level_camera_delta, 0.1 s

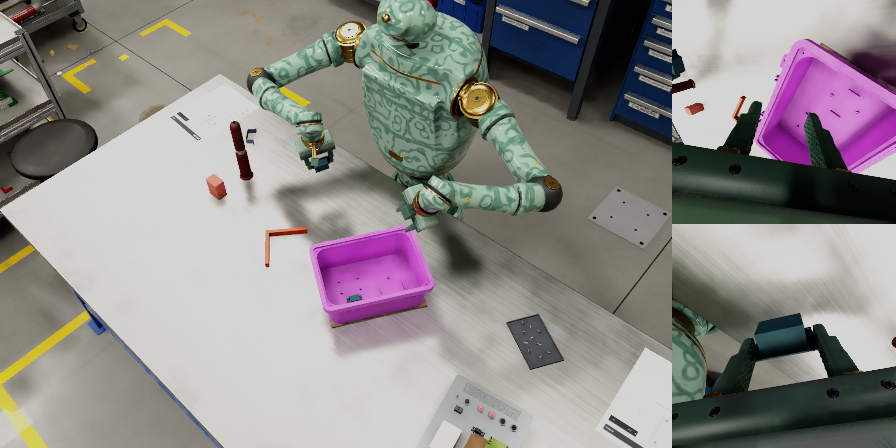R -129 1361 1405, 7 97 24, -95 13 -27, 62. L 112 1283 1091, -34 86 38, 34 49 -80, 48. Base. Camera 1521, -4 76 64, 100 6 0

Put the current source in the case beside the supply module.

R523477454483485480489 L465481536523481503500 B500500500
